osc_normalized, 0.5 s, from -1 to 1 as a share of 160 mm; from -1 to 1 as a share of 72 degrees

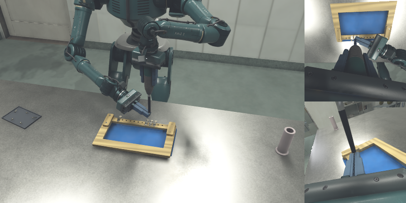R 485 165 81, 34 90 -27, 94 -35 1, 2. L 491 176 249, -1 0 -100, -24 -97 0, 35. Base. Camera 1361 393 832, -77 -18 -61, -23 97 0

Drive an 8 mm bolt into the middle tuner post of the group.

[0.003, 0.002, -0.002, 0.000, 0.000, 0.000, 1.00, 0.004, 0.001, 0.001, -0.001, 0.003, -0.277, 0.99, 0.000, 0.000, 0.000]
